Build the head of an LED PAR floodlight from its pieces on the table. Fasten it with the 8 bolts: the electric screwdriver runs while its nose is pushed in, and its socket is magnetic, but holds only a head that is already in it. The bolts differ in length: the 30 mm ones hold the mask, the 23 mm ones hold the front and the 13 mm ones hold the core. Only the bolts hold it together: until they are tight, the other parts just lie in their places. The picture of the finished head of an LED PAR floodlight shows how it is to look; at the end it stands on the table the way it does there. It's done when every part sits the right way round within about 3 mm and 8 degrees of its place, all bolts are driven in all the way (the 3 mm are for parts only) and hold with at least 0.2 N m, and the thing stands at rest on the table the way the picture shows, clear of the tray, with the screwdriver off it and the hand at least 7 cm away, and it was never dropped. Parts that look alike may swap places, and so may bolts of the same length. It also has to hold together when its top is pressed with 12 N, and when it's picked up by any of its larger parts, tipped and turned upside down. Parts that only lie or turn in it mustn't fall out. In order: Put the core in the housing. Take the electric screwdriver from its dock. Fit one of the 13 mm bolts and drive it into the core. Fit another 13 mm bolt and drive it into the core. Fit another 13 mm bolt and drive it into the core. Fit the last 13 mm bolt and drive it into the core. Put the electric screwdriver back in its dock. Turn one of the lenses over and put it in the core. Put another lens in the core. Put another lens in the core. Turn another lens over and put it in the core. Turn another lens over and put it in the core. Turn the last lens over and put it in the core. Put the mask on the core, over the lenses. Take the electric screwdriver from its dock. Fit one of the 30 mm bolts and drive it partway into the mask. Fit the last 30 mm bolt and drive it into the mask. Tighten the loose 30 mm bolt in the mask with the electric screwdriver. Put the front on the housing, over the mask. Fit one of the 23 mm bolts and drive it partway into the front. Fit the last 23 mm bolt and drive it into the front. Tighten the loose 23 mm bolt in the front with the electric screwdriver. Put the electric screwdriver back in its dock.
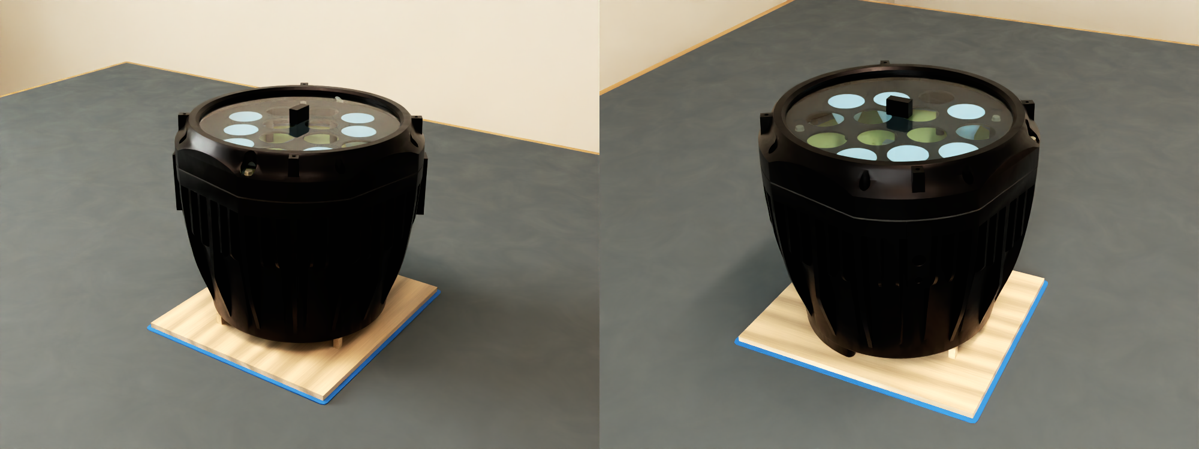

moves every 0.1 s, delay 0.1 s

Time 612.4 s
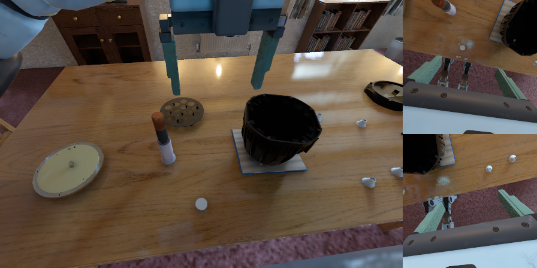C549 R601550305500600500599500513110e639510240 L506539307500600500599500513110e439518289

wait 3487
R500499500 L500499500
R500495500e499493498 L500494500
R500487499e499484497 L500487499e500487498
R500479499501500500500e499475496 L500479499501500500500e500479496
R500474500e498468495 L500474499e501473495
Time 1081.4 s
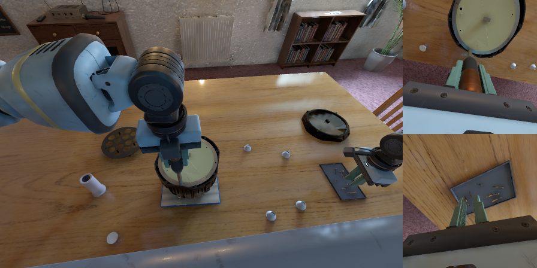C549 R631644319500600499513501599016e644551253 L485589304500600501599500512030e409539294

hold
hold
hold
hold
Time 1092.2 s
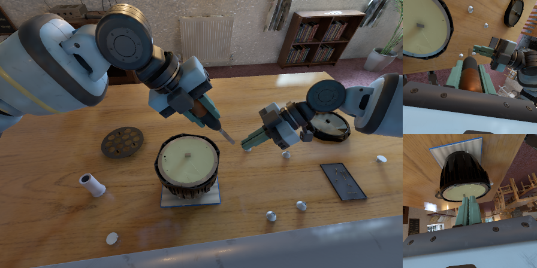C549 R529599324429570491513500401002e628546283 L505570321557582508581443511030e404548292

hold
hold
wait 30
R498500500
R493501499
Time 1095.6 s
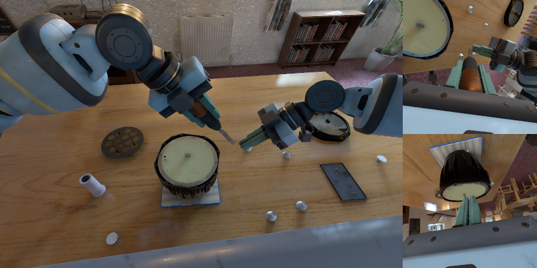C549 R528599324429570491512500401002e628546284 L505570321557582508581443511030e404548292

R491501499e495497505
R493500499
R496498500
R497498499
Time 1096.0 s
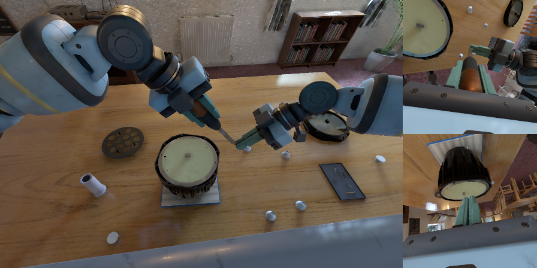C549 R525600324429570491513500401002e626546286 L505570321557582508581443511030e404548292

R497495500
R498497500
R498499500
R499499499
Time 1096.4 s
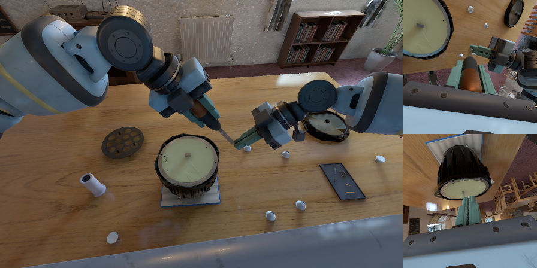C549 R524599324429570491512500401002e626546287 L504570321557582508581443511030e404548292

hold
R500499498
R501499499
R501499500
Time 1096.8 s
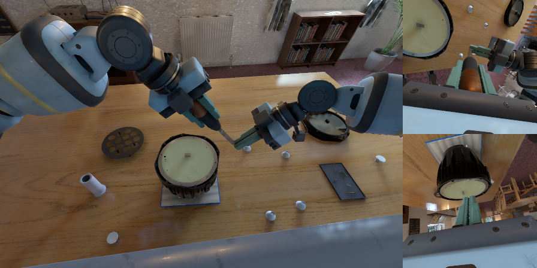C549 R524598324429570492512501401002e626546287 L505570321557582508581442511030e404548292

R500499501
R500500501
hold
R500500501
hold
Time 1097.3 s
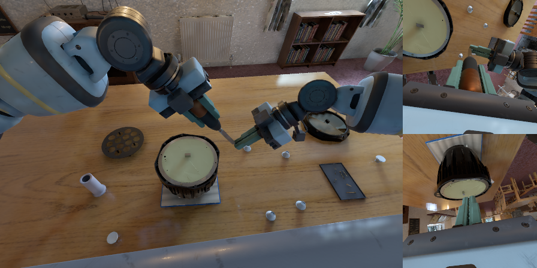C549 R524598324429570491513500401002e626546287 L505570321557582508581442511030e404549292

R500500500
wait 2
R499498500
R498497501
R496494500500500501500
R495491499
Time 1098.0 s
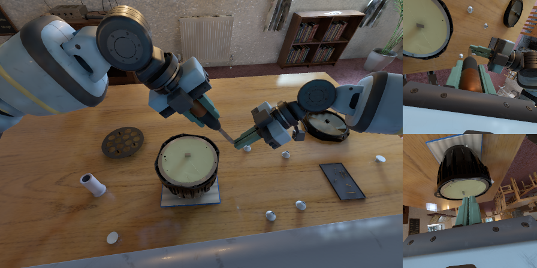C549 R524598324429570491513500401002e626546287 L504570322557582508581442511030e404548292

R494491499
R495492500
hold
R497495500
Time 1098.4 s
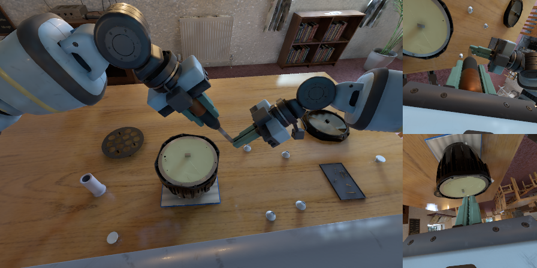C549 R523596324430570491512500401002e625545287 L504569322557582508581442511030e404548292

hold
R498497500
R500499500
R502502500
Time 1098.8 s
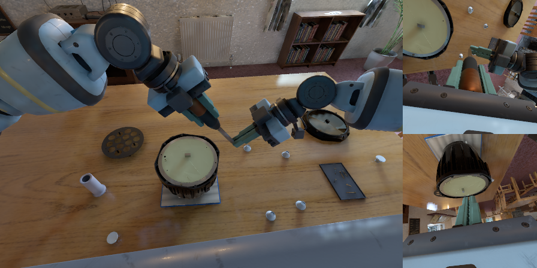C549 R522596324429570491512500401002e625545288 L504570322557582508581442511030e404548292

R502502500
R501501500
hold
R500500500
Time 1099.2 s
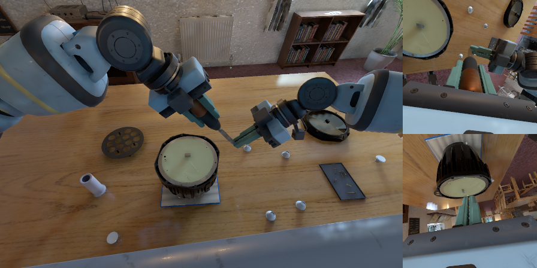C549 R523597324429570491513500401002e626546287 L504570321557582508581442511030e404548292

hold
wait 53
R500500500500500500515
R500500500500500500514
hold
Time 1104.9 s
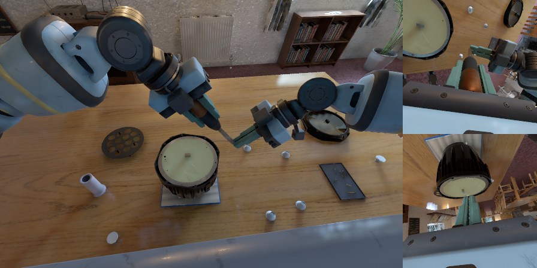C549 R523597324429570491513500401002e626546287 L505570321557582508581442511030e404548292

hold
hold
R502499500
R506497500 L499499500
R511494501 L495501501500501502500
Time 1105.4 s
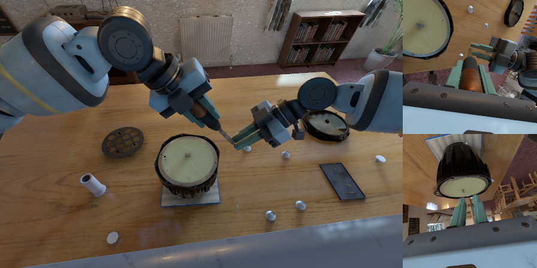C549 R523597324429570491513500401016e626546287 L505570321557582508581443511030e404549292

R515494502500501499500 L489502502499501505500
R523497502499502497500 L480504505499500509500
R532500501499502496500 L472507507499500512500
R539507501499504494500e515496479 L464510509498500516500
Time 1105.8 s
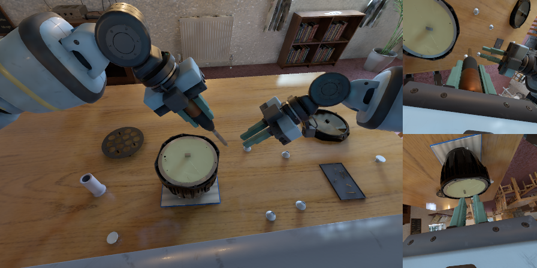C549 R531595325430571492511500401016e629545283 L500572322550586507585449510030e403547292

R542514501499505492500 L457512510497500520500
R543520500499506491500 L455512511497500521500
R545524499498506490500 L456511511498500521500
R548524498498506490500 L462511509498500518500
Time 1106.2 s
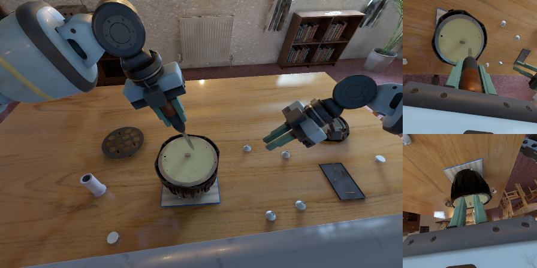C549 R548600325438578496504498400016e636545273 L482577327525597503596475512030e402542291

R550523498499507489500 L470512507499500514500e499492500
R551523497498507489500 L479511504499500510500
R551523497498506490500 L486508502499500507500
R550522497499506490500 L493504501
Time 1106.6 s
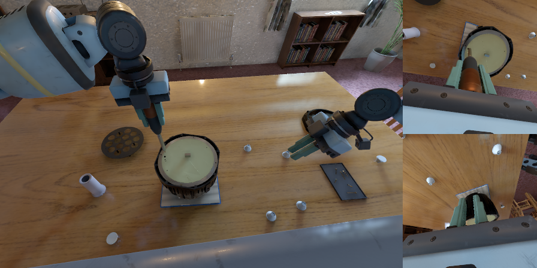C549 R570610323450587499493495400016e641546262 L469582329503600501599497512030e401538290

R549524497498507489500 L498504501
R548524496498507489500
R548524496499506489500
R550524496499506489500
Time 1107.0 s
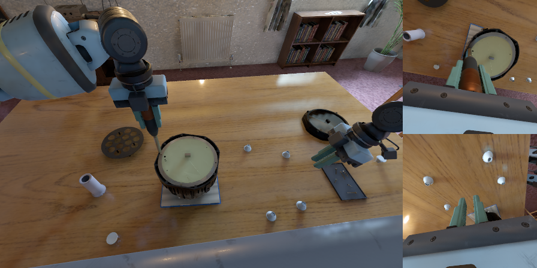C549 R592620322464593501482494402016e643548255 L467583330500600500599500512030e401539290

R551524497498507490500
R550524498498507490500
R549523498499507489500
R548522499499506489500
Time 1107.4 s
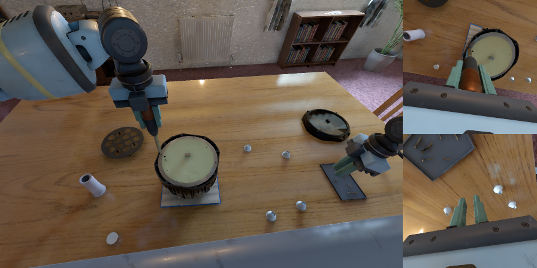C549 R614631321479598501471495404016e644549251 L467583330500600500599500512030e401539290

R545521499499506490500
R540519498499506491500
R534516497499505492500e498499506
R525511498499503494500
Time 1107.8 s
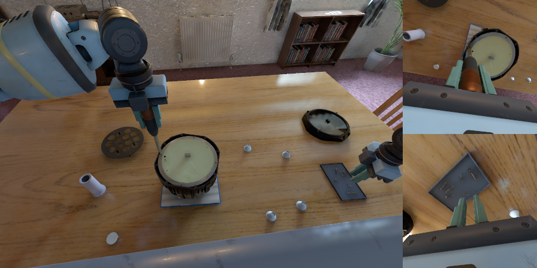C549 R634640320494600501462498408016e644550252 L467583330500600500599500512030e401539290

R516507499500502497500
R508505499499501498500
hold
hold
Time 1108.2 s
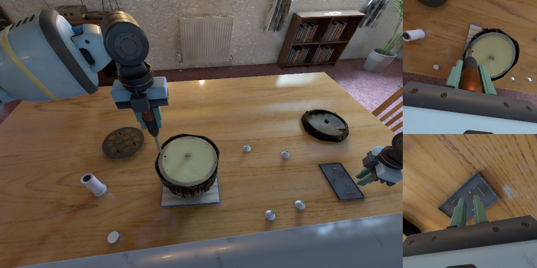C549 R642645320500600500459499409016e643551255 L467585331500600500599500512030e401540291

hold
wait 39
L500500500
L500501500
L500503500
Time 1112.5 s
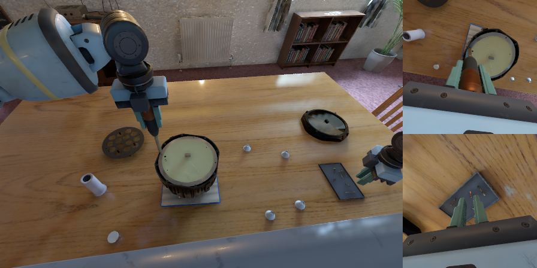C549 R642645320500600500459500409016e643551255 L467585331500600500599500512030e401540291

L499504500
L499503500
L500501500
L501501500
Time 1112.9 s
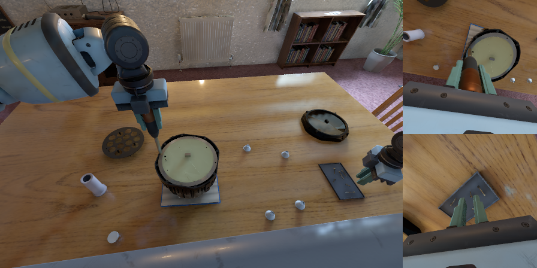C549 R642645320500600500459500409016e643551255 L466587331500600500599500512030e401540291

L501502500
L500502500
L500502500
L500502500
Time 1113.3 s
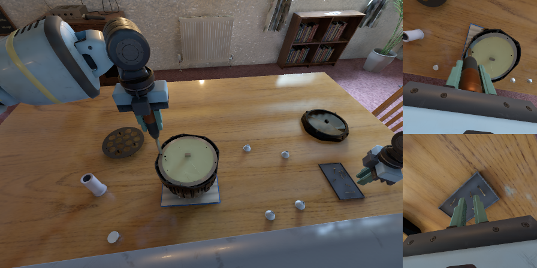C549 R642645320500600500459500409016e643551255 L466588331500600500599500512030e401541291

L501502500
hold
L500500500
hold
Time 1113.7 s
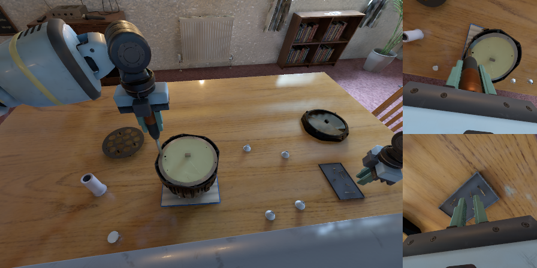C549 R642645320500600500459500409016e643551255 L467589331500600500599500512030e401541291

hold
hold
L500503500
L500505500
L500505500
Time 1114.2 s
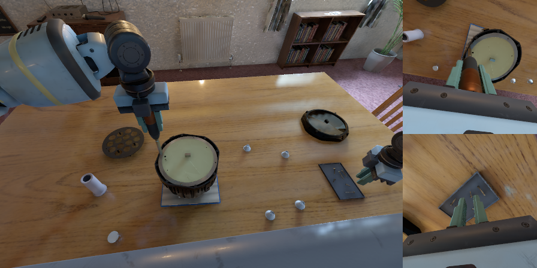C549 R642645320500600500459500409016e643551255 L467589331500600500599500512030e401542291

L500505500
L500505500
L500505500
L500506500
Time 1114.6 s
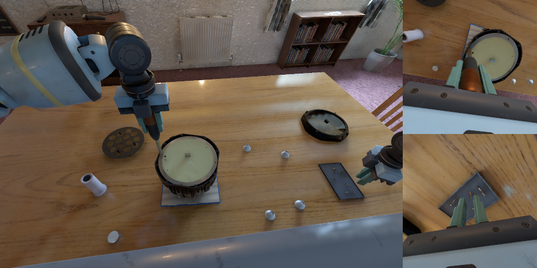C549 R642645320500600500459500409016e643551255 L466589331500600500599500512030e401542291

hold
hold
hold
L500505500
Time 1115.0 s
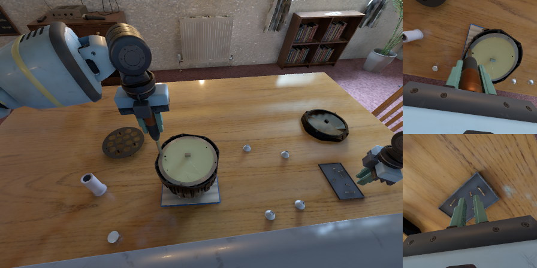C549 R642645320500600500459500409016e643551255 L466590331500600500599500512030e401542291

R500500500
hold
hold
hold
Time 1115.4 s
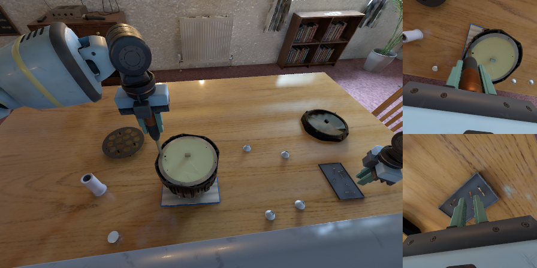C549 R642645320500600500459500409016e643551255 L466590331500600500599500512030e401542291

L500505500
L500506500
hold
hold
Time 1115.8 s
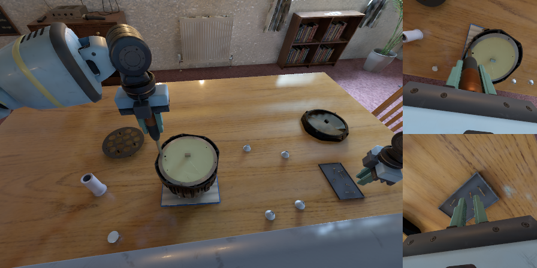C549 R642645320500600500459500409016e643551255 L466590331500600500599500512030e401542291

L500506500
hold
hold
L500506500
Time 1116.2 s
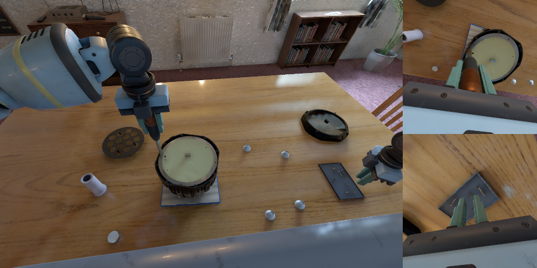C549 R642645320500600500459500409016e643551255 L466590331500600500599500512030e401543291

hold
L500506500
hold
L500507500
